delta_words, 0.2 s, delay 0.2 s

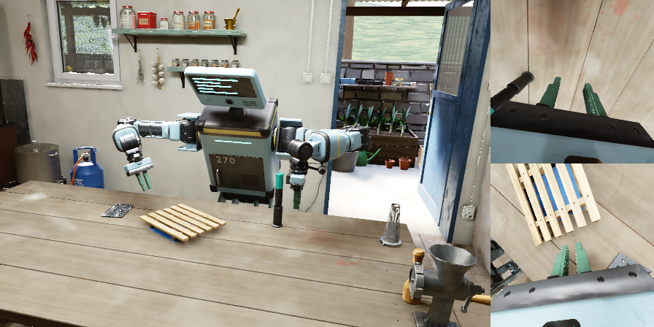R -419 554 1598, 38 90 -20, -76 18 -62, 14. L 210 519 1358, 0 100 0, -24 0 -97, 44. Base. Camera 691, 1 26 97, 100 -3 0

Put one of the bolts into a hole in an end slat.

R left 63 down 10 away 13 tipnear 6 ccw 14 tipright 6 L right 0 B500500500
